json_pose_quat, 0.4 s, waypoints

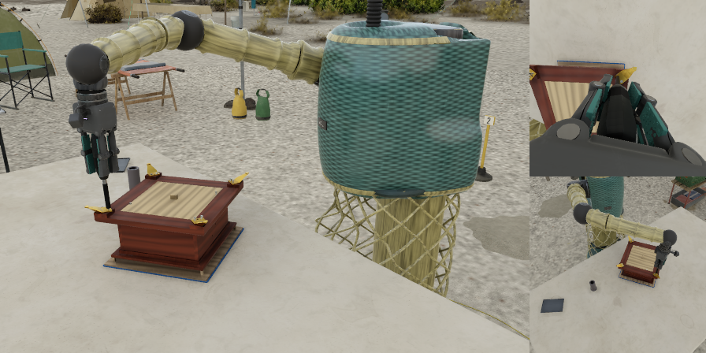R 839 193 268, 0 1 -100, 68 -73 -1, 29. Base. Camera 788 1321 661, -27 -89 -37, -96 30 -1
{"arm": {"position": [0.839, 0.193, 0.268], "rotation": [0.003, -0.931, -0.365, -0.001], "gripper": 0.029}, "base": [0.000, 0.000, 0.000]}

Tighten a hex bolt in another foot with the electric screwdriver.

{"arm": {"position": [0.839, 0.193, 0.265], "rotation": [0.003, -0.931, -0.365, -0.003], "gripper": 0.000}}
